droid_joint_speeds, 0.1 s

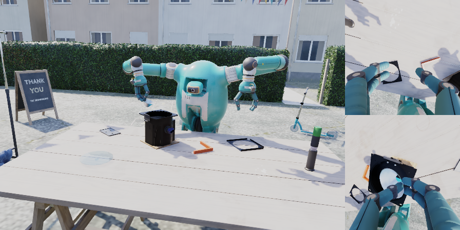R joints 74 72 -50 105 103 -88 144, 445 -229 285, 4 26 -96, -7 -96 -26, 0, tips 0 -6 143, 12 7 145, -12 8 145. L joints 96 95 -83 108 106 -88 151, 394 388 296, 0 0 -100, 47 -88 -1, 55, tips 0 37 146, 12 -36 146, -12 -36 147. Torso joints 489. Base. Camera 1729 554 587, -88 -40 -26, -42 91 3

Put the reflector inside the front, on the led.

[0.27, -0.47, -0.16, 0.18, -0.01, -0.18, 0.35, 1.00, 0.000, 0.000, 0.000, 0.000, 0.000, 0.000, 0.000, 0.000, 0.000, 0.00, -0.01, 0.00, 0.00, 0.00, 0.00, 0.01, 0.56, 0.000, 0.000, 0.000, 0.000, 0.000, 0.000, 0.000, 0.000, 0.000, 0.001, 0.000, 0.000, 0.00]
